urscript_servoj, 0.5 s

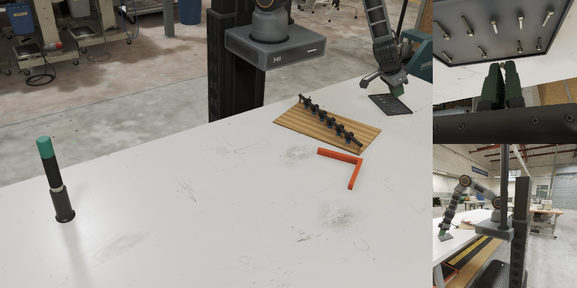R joints -24 51 103 -106 -21 63, 494 263 44, 14 45 -88, -95 31 0, 6. Torso joints 525. Base. Camera 1317 -970 732, -71 41 -57, 50 86 -1
servoj([-0.4154, 0.8913, 1.8020, -1.8562, -0.3736, 1.0918])
rq_move(239)
set_torso([0.525])
set_base([0.000, 0.000, 0.0000])

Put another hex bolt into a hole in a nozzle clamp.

servoj([-0.4067, 0.8709, 1.8276, -1.7634, -0.1930, 0.9412])
rq_move(255)
set_base([0.000, 0.000, 0.0002])
